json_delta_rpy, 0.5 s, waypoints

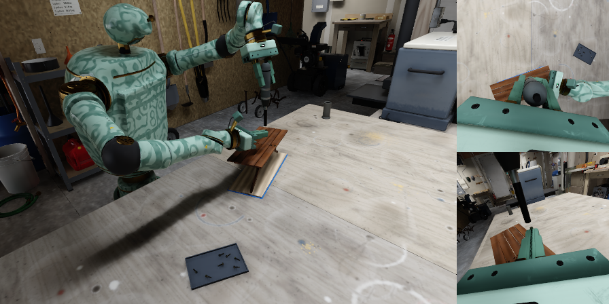R 606 5 190, 63 76 -16, 77 -64 0, 2. L 615 11 374, 31 -26 -91, -64 -77 0, 31. Base. Camera 782 -847 601, -30 82 -48, 95 31 -6

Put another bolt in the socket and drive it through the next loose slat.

{"right": {"position": {"x": 1.9, "y": 1.4, "z": 0.5}, "rotation": {"roll": 0.1, "pitch": 0.1, "yaw": -0.2}, "grip": 0.00}, "left": {"position": {"x": -0.1, "y": 0.0, "z": 1.0}, "rotation": {"roll": 0.0, "pitch": 0.3, "yaw": -0.2}, "grip": 0.00}}
